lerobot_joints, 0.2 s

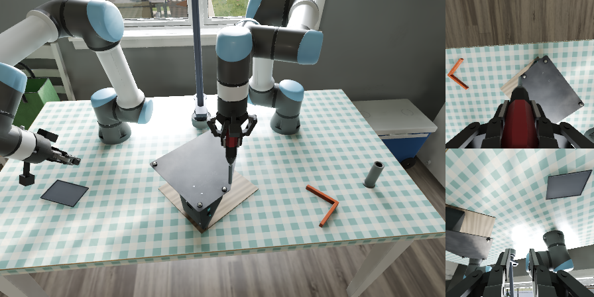R joints -18 14 80 60 83 10, 529 -400 1052, -51 28 -82, -50 -87 1, 29. L joints 21 15 70 85 90 18, 570 77 1126, -1 1 -100, -6 -100 -1, 33. Camera 1165 -8 1638, -74 7 -67, 9 100 1
{"right_j1.pos": -17.9, "right_j2.pos": 14.3, "right_j3.pos": 80.1, "right_j4.pos": 59.8, "right_j5.pos": 83.0, "right_j6.pos": 10.1, "right_grip.pos": 34, "left_j1.pos": 21.4, "left_j2.pos": 15.2, "left_j3.pos": 69.9, "left_j4.pos": 84.6, "left_j5.pos": 90.2, "left_j6.pos": 18.2, "left_grip.pos": 39}

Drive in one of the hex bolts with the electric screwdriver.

{"right_j1.pos": -17.9, "right_j2.pos": 14.0, "right_j3.pos": 80.4, "right_j4.pos": 60.1, "right_j5.pos": 82.9, "right_j6.pos": 9.9, "right_grip.pos": 34, "left_j1.pos": 22.2, "left_j2.pos": 16.3, "left_j3.pos": 68.2, "left_j4.pos": 84.3, "left_j5.pos": 89.6, "left_j6.pos": 18.9, "left_grip.pos": 0}
